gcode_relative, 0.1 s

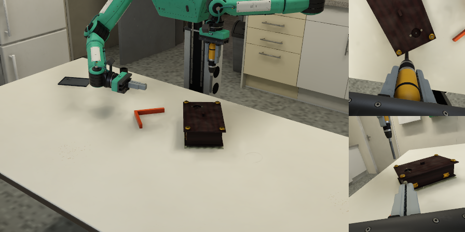R 544 145 138, -34 93 -9, 94 35 0, 2. L 400 383 271, 3 0 -100, 0 -100 0, 30. Base. Camera 1821 1259 860, -71 -53 -45, -60 80 1

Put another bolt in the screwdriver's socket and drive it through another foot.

T1 G91 G1 X0.5 Y-0.1 Z-0.3 A0.0 B0.0 C0.0 S0.0
T2 G91 G1 X11.2 Y-16.7 Z6.9 A0.0 B0.0 C0.0 S19.6
